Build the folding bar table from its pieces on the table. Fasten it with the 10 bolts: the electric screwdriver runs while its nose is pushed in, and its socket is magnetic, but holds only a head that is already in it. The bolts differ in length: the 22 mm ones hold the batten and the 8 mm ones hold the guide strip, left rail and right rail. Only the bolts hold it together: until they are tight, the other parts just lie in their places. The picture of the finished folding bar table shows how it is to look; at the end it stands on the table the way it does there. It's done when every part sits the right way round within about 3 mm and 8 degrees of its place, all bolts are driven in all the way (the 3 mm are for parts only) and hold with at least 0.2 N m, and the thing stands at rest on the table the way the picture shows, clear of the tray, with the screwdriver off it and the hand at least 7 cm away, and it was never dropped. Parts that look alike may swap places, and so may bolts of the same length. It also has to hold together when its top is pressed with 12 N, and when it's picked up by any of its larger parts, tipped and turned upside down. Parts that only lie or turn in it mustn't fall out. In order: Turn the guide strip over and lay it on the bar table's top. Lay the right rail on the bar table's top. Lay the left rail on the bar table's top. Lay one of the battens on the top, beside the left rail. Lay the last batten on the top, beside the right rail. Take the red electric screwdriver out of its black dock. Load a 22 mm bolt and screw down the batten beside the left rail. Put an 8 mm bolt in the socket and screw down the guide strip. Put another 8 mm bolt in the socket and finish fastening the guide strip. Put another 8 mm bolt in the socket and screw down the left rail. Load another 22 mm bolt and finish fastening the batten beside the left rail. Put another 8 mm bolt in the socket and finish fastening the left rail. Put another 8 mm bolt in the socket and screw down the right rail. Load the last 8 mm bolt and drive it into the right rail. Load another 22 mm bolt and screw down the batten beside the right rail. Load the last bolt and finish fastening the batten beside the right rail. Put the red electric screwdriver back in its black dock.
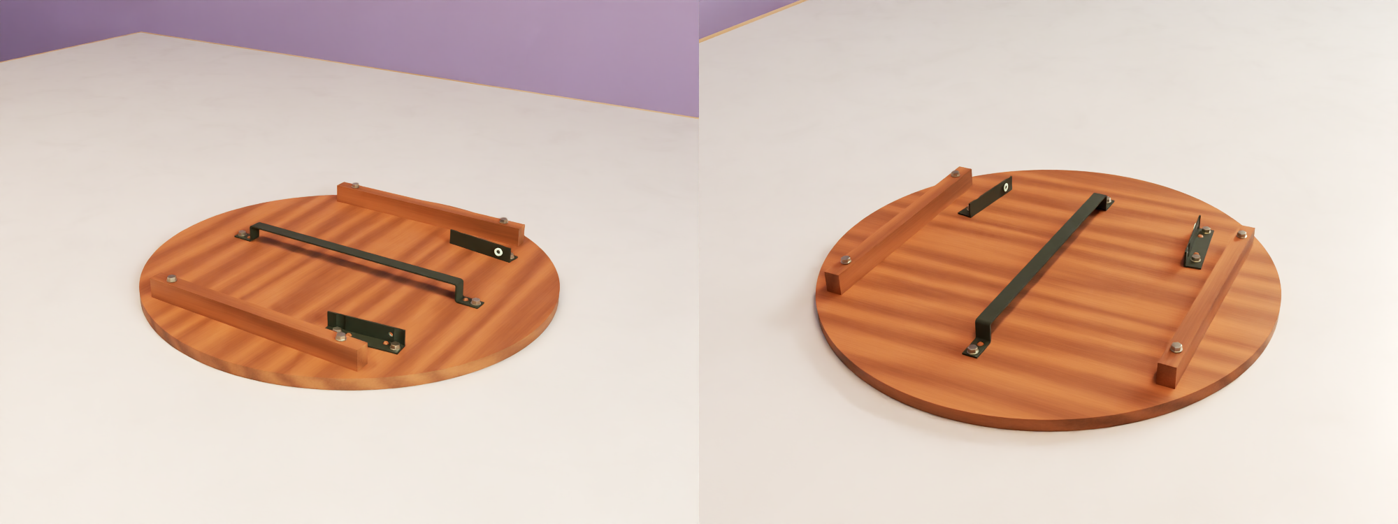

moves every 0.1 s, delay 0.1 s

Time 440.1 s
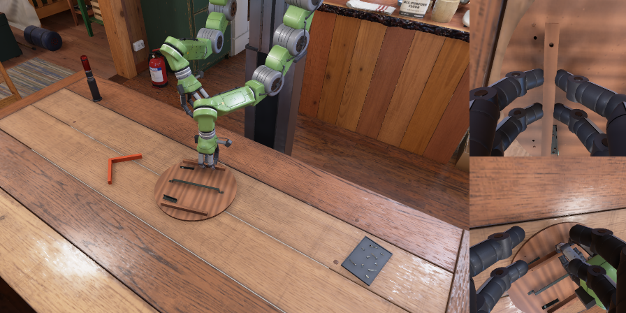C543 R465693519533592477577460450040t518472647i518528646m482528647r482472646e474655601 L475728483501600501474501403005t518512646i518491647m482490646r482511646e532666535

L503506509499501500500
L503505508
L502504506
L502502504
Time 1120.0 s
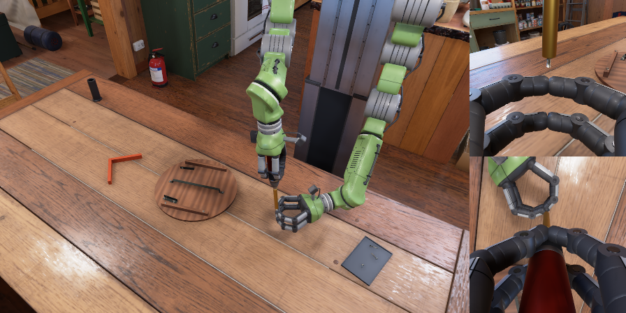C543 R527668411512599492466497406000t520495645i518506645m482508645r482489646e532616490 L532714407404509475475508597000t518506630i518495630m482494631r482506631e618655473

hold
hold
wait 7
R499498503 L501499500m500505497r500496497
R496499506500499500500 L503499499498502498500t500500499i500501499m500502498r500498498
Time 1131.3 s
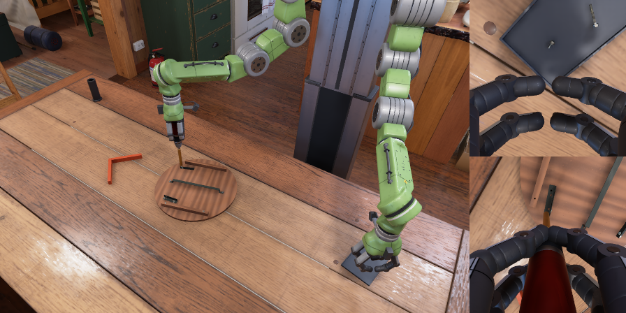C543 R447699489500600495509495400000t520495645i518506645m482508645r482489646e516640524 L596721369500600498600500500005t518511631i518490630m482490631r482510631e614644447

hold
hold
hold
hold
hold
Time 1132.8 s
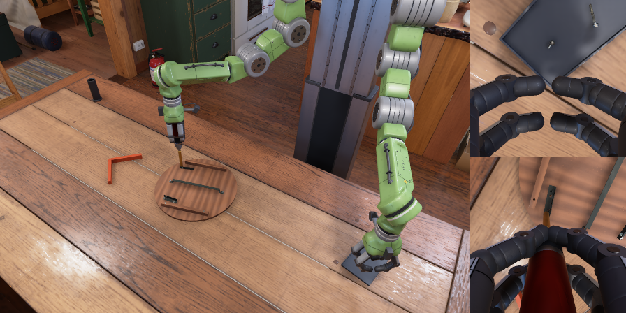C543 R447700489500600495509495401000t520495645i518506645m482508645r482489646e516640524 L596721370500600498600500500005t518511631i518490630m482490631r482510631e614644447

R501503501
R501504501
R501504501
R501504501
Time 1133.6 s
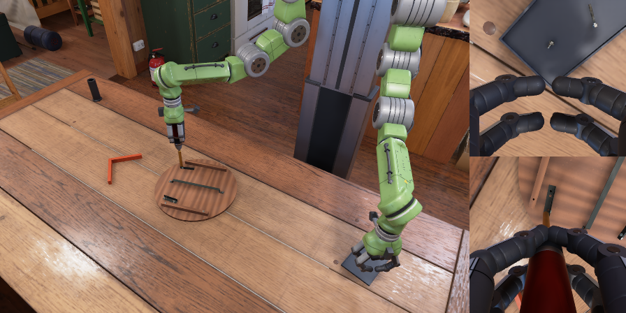C543 R447701489499600495509495401000t520495645i518506645m482508645r482489646e516640524 L596721370499600498600501500005t518511631i518490630m482490631r482510631e614644446

hold
R502504501
hold
hold
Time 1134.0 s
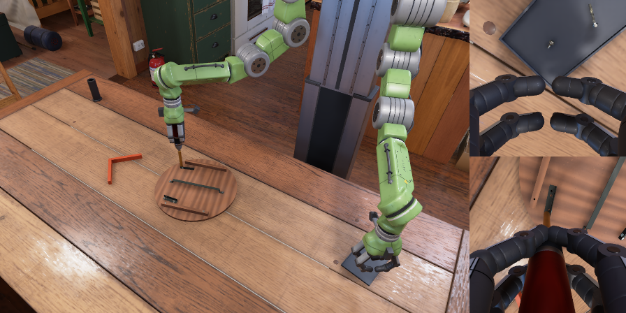C543 R447701489499600496509496400000t520495645i518506645m482508645r482489646e516640524 L596721369499600498600501500005t518511631i518490630m482490631r482510631e614644446

hold
hold
hold
hold
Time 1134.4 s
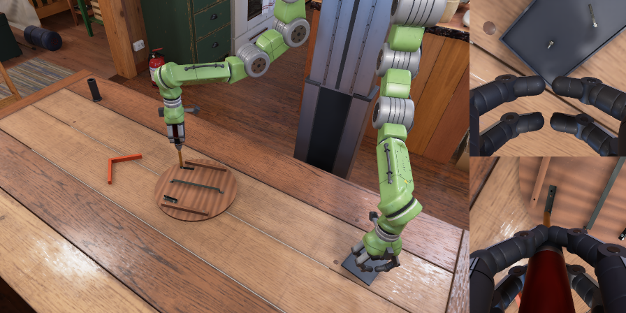C543 R447701489499600496509496400000t520495645i518506645m482508645r482489646e516640524 L596721369499600498600501500005t518511631i518490630m482490631r482510631e614644446

hold
hold
hold
R501503501
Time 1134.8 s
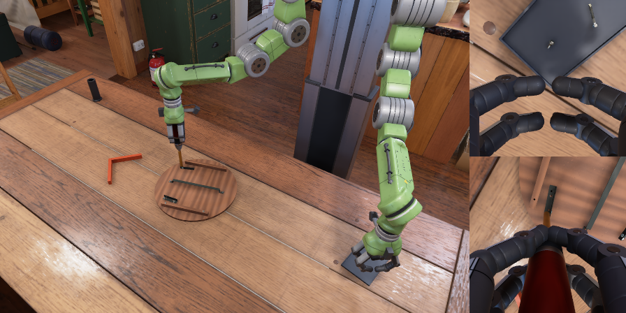C543 R447701489499600496509496400000t520495645i518506645m482508645r482489646e516640524 L596721369499600498600501500005t518511631i518490630m482490631r482510631e614644446

hold
hold
hold
hold
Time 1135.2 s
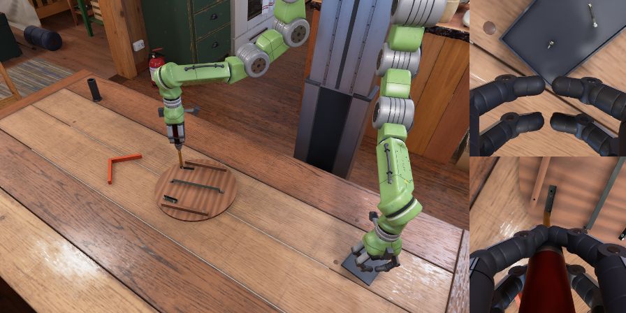C543 R447701489499600496509496400000t520495645i518506645m482508645r482489646e516640524 L596721369499600498600501500005t518511631i518490630m482490631r482510631e614644446

R501504501
hold
hold
R501503502501500501500
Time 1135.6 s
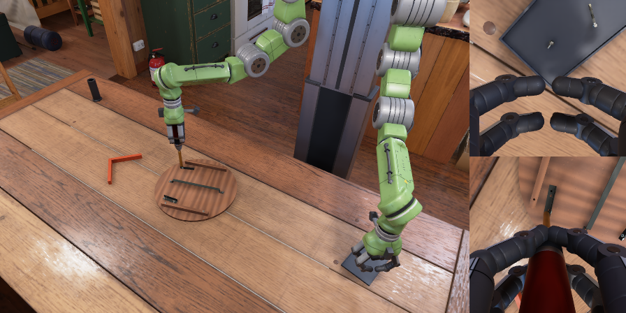C543 R447702489499600496509496400000t520495645i518506645m482508645r482489646e516640524 L596721369499600498600501500005t518511631i518490630m482490631r482510631e614644446

hold
R502503501500500500500
hold
R501504502
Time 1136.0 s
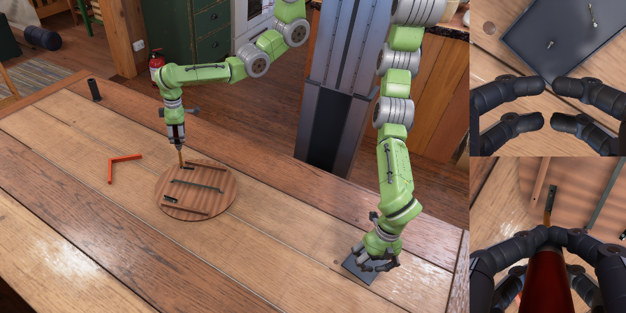C543 R447702489499600496509496400000t520495645i518506645m482508645r482489646e516641524 L596721369499600498600501500005t518511631i518490630m482490631r482510631e614644446

hold
R501504501
R501504501
hold
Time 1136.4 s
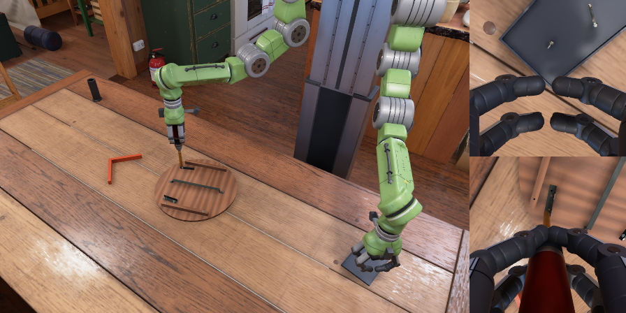C543 R447702489499600496509496400000t520495645i518506645m482508645r482490646e516641524 L596721369499600498600501500005t518511631i518490630m482490631r482510631e614644446

hold
hold
hold
hold
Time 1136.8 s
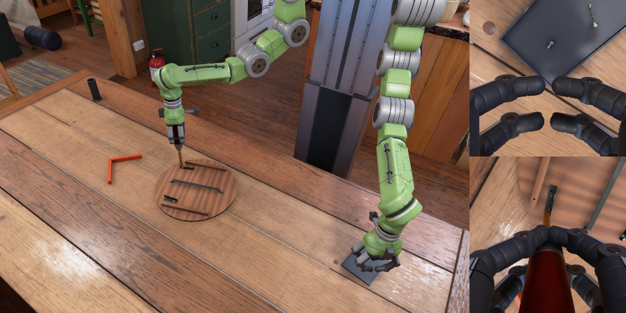C543 R447702489499600496509496400000t519495645i518506645m482508645r482489646e516641524 L596721369499600498600501500005t518511631i518490630m482490631r482510631e614644446

hold
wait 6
R501503502
R501501502
R500500504499500499500
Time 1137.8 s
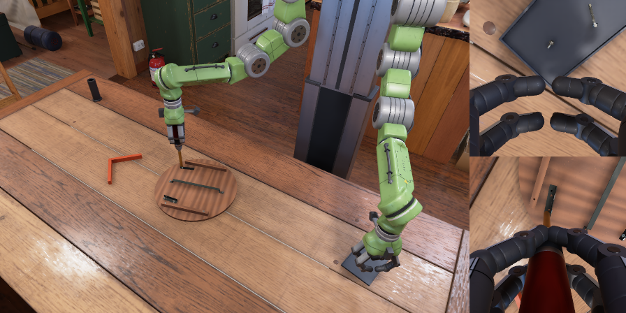C543 R447702489499600496509496400000t519495645i518506645m482508645r482489646e516641524 L596721369499600498600501500005t518511631i518490630m482490631r482510631e614644446

R498500507496500497500
R495500511493500496500
R492502515490500495500
R491503517488500493500
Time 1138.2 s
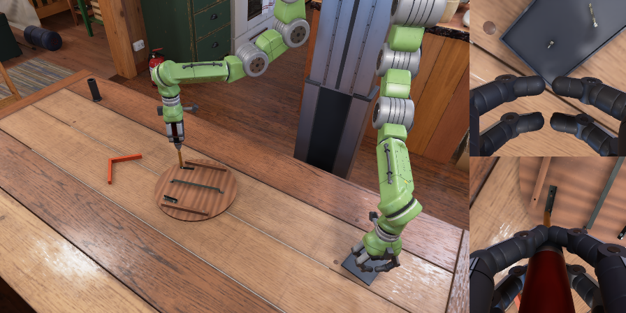C543 R445701491503599489509489401000t519495645i518506645m482508645r482489646e514640526 L596721369499600498600501500005t518511631i518490630m482490631r482510631e614644447

R490504518488500492500
R490505518488500493500
R492505516489500494500
R494504513491500495500
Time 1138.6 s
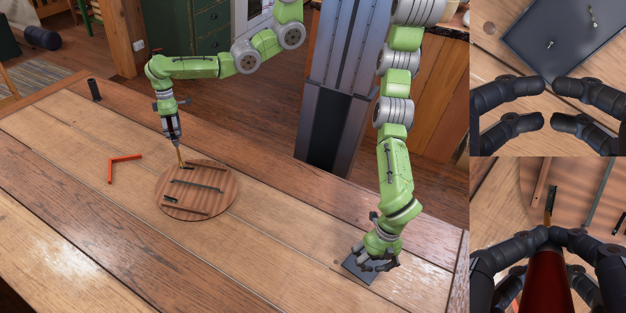C543 R442703497512596474507473404000t520495645i518506645m482508645r482490646e509639529 L596721369499600498600501500005t518511631i518490630m482490631r482510631e614644447

R496502509494500496500
R497499506496500497500
R499495503
R500491502499501500500
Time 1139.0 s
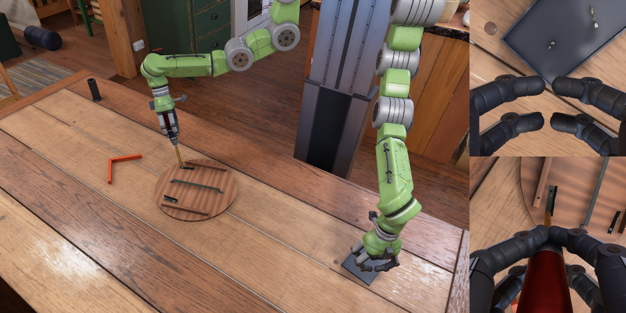C543 R440704501519591464505463407000t520495645i518506645m482508645r482489646e504638531 L596721370500600497600500500005t518511631i518490630m482490631r482510631e614644447

R501489501
R501489501
R501490501e499501500
R501493501
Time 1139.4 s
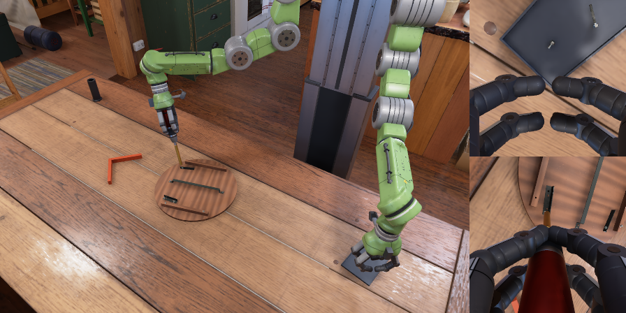C543 R440700501519591463504462408000t520495645i518506645m482508645r482489646e504637532 L596721370500600497600500500005t518511631i518490630m482490631r482510631e614645447

R501496500
hold
hold
R501498501
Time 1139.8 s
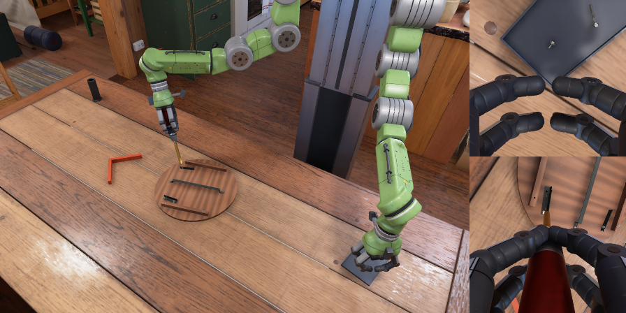C543 R440699501519591463504462408000t520495645i518506645m482508645r482489646e504637532 L596721370500600497600500500005t518511631i518490630m482490631r482510631e614645447

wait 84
R501497501 L500500501500502500500
R501496501 L499502501500506500500
R501494501 L498505501499513500500
R501492500 L496509502499520500500
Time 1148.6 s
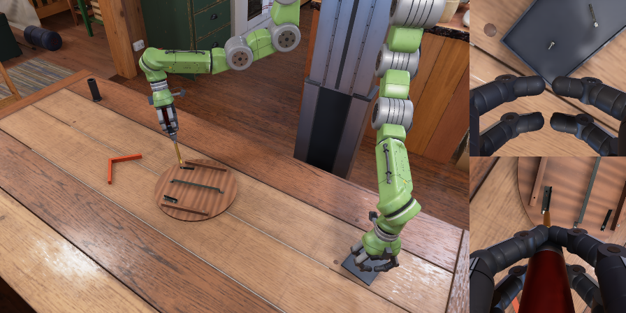C543 R440699501519591463504462408000t520495645i518506645m482508645r482489646e504637532 L596721370500600498600500496005t518511631i518490630m482490631r482510631e614645447

R501489500 L495512503499526500500
R501486500 L494514504499529501500
R501483501 L494515503499527501500
R501483501 L495515502499521500500
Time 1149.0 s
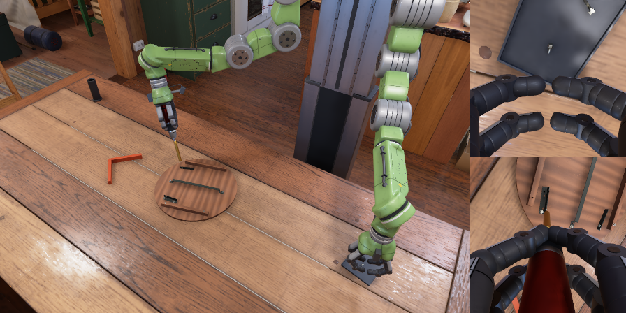C543 R439694501518591463504462408000t520495645i518506645m482508645r482489646e504635532 L593727371498600497591501458005t518511631i518490630m482490631r482510631e613648447

R501486501 L498513502499513500500
R501489500 L500510501
R501493501 L501505501500502501500
hold
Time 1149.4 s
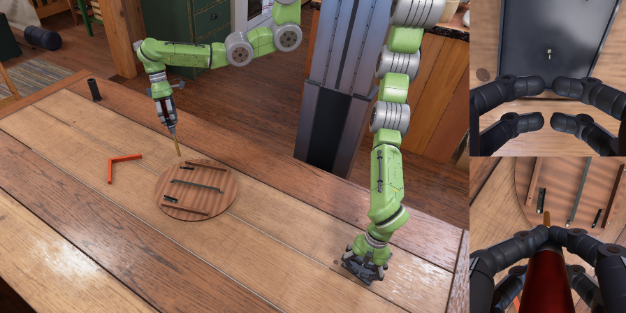C543 R440690501518591463504462408000t520495645i518506645m482508645r482489646e504633532 L591732371497600496583500444005t518511631i518490630m482490631r482510631e613648447

L501500501500500500500
hold
hold
hold
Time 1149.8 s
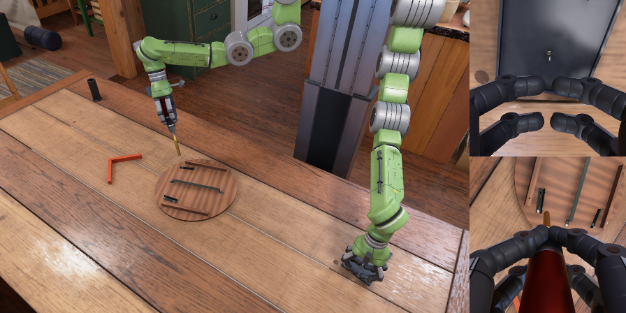C543 R439689501519591463504462408000t520495645i518506645m482508645r482489646e504633532 L591732371497600496583500444005t518511631i518490630m482490631r482510631e613648446

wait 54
L502501501
L503502502500499500500
L504505504499497500500
L505506506499496500500
L505508506500497500500
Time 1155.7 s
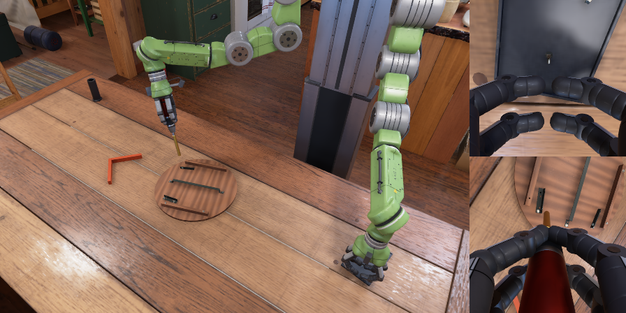C543 R439689501519591463504462408000t520495645i518506645m482508645r482489646e504633532 L592733372497600496584500445005t518511631i518490630m482490631r482510631e613649447

L504507504500497500500
L503507502
L502505501
L501503501
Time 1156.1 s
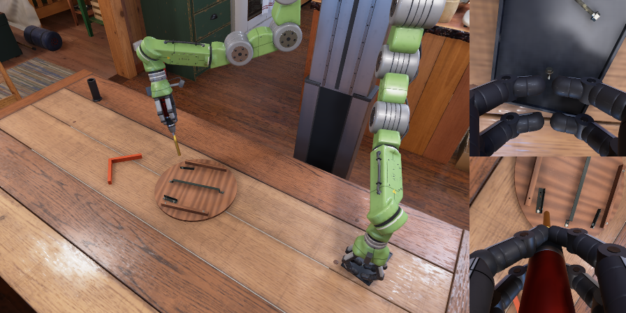C543 R439689501519591463504462408000t520495645i518506645m482508645r482489646e504633532 L594737373498600496586500449005t518511631i518490630m482490631r482510631e614650448

L501502501
hold
hold
hold
hold
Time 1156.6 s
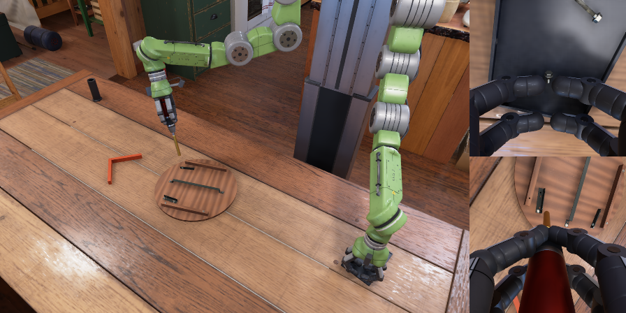C543 R439689501519591463504462408000t520495645i518506645m482508645r482489646e504633532 L594738373498600496586500449005t518511631i518490630m482490631r482510631e614650448

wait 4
Lt500494500i500505500m500505500r500495500
hold
Lt500495500i500505500m500505500r500495500
Lt500499499i500502499m500502499r500498499
Lm500502498r500498498
